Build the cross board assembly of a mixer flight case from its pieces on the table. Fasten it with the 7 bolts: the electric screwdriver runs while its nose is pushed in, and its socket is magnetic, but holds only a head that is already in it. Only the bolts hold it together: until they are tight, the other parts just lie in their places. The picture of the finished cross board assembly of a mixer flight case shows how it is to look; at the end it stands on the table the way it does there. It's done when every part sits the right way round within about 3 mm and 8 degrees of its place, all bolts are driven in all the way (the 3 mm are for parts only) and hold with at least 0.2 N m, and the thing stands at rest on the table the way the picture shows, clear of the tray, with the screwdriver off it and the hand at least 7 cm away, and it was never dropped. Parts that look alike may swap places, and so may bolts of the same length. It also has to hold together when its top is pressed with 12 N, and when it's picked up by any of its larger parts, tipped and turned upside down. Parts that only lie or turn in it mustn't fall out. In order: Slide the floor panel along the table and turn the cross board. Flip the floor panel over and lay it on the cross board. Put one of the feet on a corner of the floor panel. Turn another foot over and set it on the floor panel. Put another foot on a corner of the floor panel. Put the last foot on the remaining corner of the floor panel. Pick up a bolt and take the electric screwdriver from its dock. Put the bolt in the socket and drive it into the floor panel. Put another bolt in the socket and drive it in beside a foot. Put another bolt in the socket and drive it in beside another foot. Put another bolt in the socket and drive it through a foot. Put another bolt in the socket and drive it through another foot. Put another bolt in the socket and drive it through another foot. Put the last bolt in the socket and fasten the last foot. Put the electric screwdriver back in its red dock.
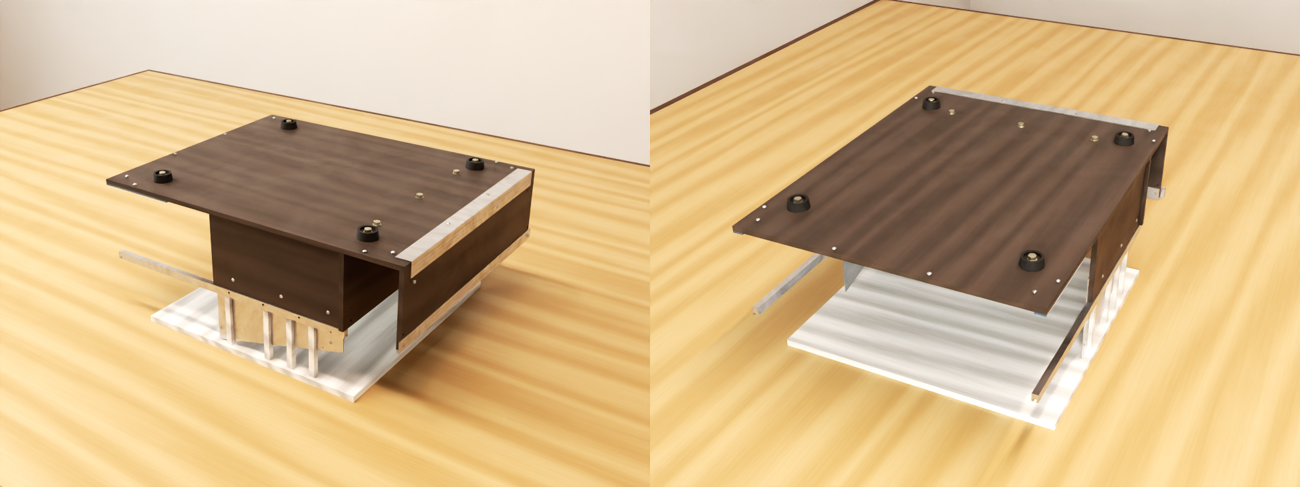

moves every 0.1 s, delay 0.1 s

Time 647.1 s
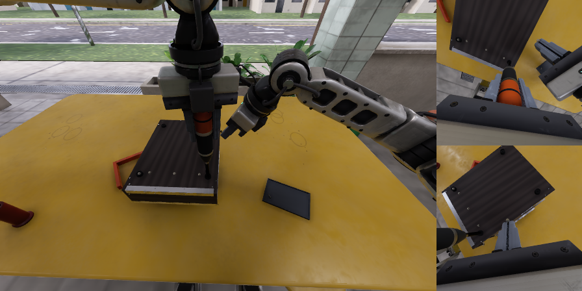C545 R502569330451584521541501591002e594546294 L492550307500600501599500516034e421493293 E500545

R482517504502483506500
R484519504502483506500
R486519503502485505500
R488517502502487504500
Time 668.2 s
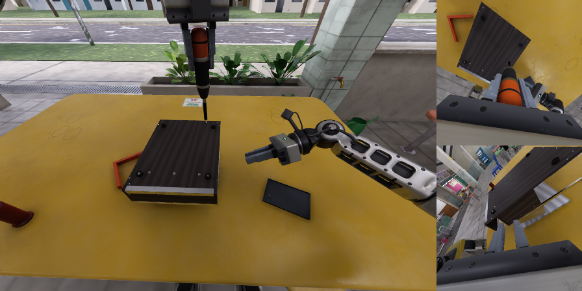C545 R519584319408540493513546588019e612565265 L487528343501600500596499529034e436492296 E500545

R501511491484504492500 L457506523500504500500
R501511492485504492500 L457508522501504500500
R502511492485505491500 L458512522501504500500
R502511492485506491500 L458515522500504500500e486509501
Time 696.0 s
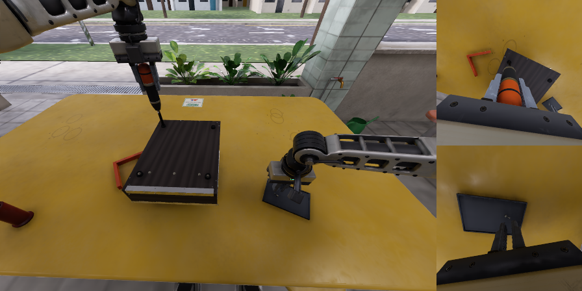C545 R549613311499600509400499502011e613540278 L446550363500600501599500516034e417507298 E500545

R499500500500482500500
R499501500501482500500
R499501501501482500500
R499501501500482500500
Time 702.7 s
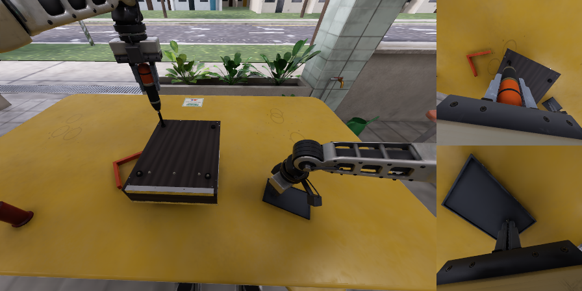C545 R549620312494599508417499445002e613541278 L446550363500600501599500517034e416507298 E500545

hold
hold
hold
L500504500
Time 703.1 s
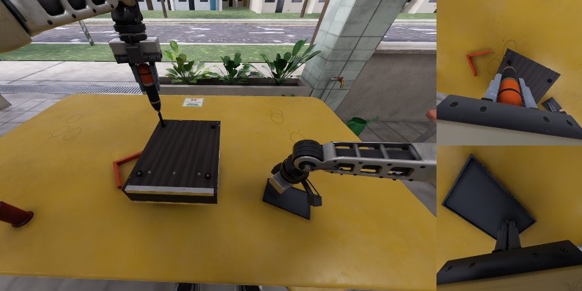C545 R549620312494599508417499445002e613541278 L446550363500600501598500517034e416507298 E500545

hold
hold
L500504501
hold
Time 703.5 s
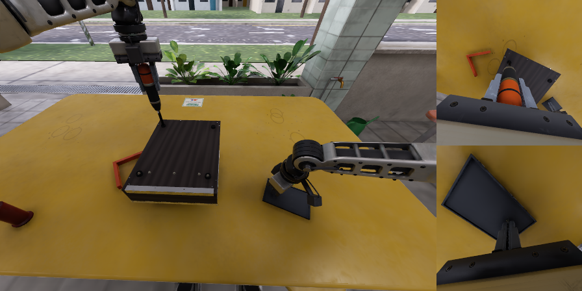C545 R549620312494599508417499445002e613541278 L446551363500600501599500517034e416507298 E500545

hold
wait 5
R500500500
R500494500
R499486500500501500500
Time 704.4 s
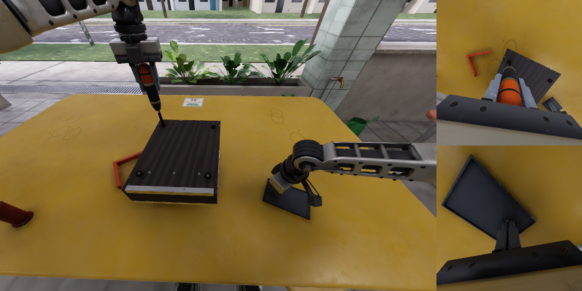C545 R549620312494599508417499445002e613541278 L446551363500600501599500517034e417507298 E500545

R498479501499504499500
R498476501497509498500
R496474502495513498500
R494474502494516498500e493487510
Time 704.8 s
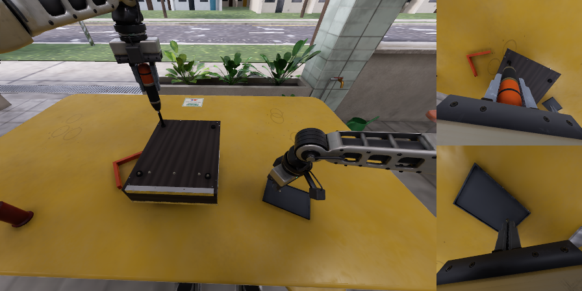C545 R548611312496600506412499453002e613538278 L446551363500600501599500517034e417507298 E500545

R494473501494517498500 Le498502500
R494473500494517498500e493488510 L500504500
R495473500493517499500
R494472502493517499500 L500503500500501500500
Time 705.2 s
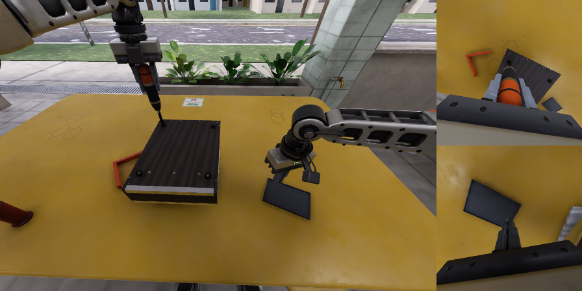C545 R545598312499600498403498476002e610533282 L446550363500600501598500517034e416507298 E500545

R494474502493517499500
R494474501493517499500
R494473501494517500500
R494473501494517501500
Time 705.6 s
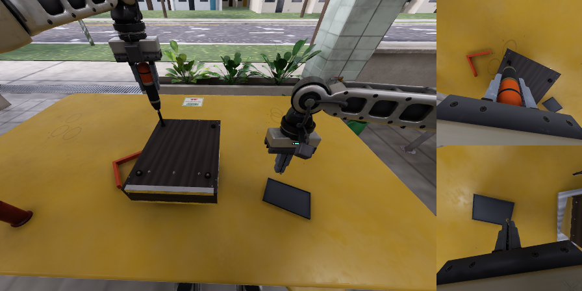C545 R543586312498599488400498502002e608528285 L446550363500600501599500516034e416507298 E500545

R494473501494518501500
R493474501493517501500
R491476502494517502500
R489479504494517502500
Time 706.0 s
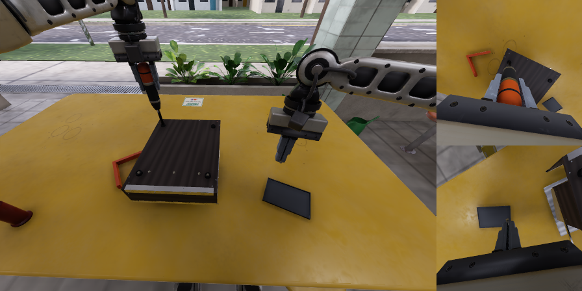C545 R540575313492598480404498528002e606524287 L446550363500600501599500516034e416507298 E500545

R485483506494517503500e493492506
R482487507494517503500
R478492508495517503500
R475496509495517504500
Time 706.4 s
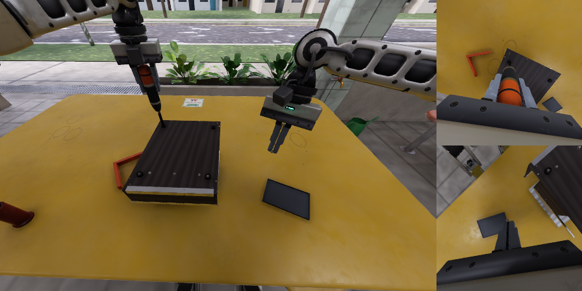C545 R533569315483595474415498552001e603523289 L446551363500600501599500516034e416508298 E500545

R473497510495518505500
R472499511496518505500
R471500511496517505500
R471500511496517505500
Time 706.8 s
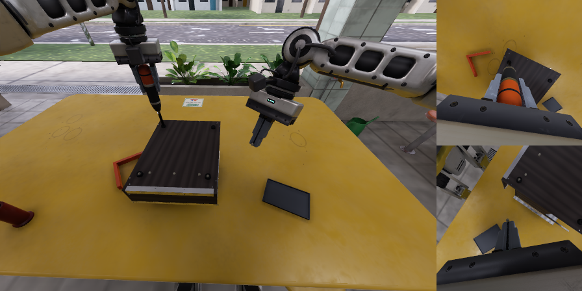C545 R521568319470592474431498573001e598523293 L446551363500600501599500516034e416508298 E500545

R471500511496517505500
R471500511497517505500e490500506
R472502512497517506500
R474504512498518506500
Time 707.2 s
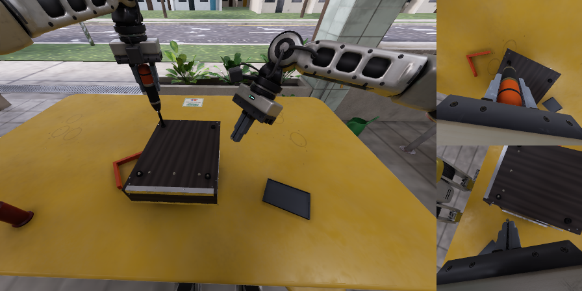C545 R509567324457588479452498588001e593524297 L446551363500600501599500516034e416507298 E500545

R476508511498518506500
R478512509498517506500
R481517509498517506500
R484520509499517506500
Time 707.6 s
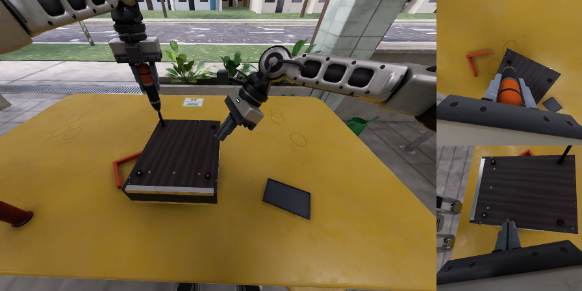C545 R498571329445583488477498597001e591526298 L446550363500600501599500516034e416507298 E500545

R486520508499516506500
R488518508499514506500
R491517506499511504500
R493516504500507503500
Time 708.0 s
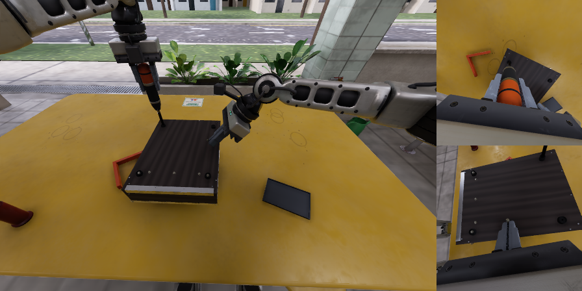C545 R493579332437578500499499600001e591531298 L446550363500600501599500516034e416507298 E500545

R496514501500504501500e499503501
R499511500 Le500500500
R500506500500500500500
hold
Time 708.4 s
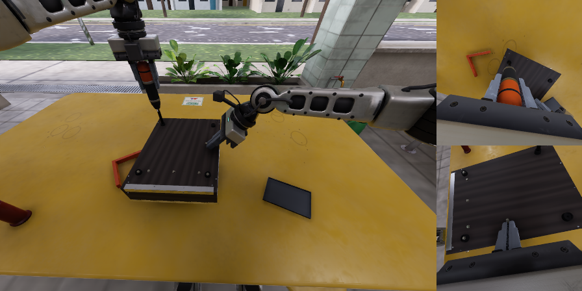C545 R491584332436577503505500600001e590532298 L446550363500600501599500516034e417507298 E500545

hold
hold
hold
hold
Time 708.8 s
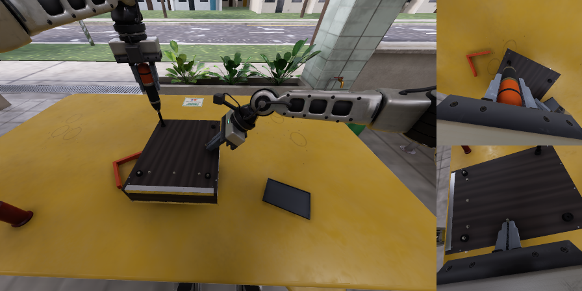C545 R491584332435576503505499600002e590532298 L446550363500600501599500517034e416507298 E500545

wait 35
L500501501
L500498501500499500500
L501496501500497500500
L500495501500494500500
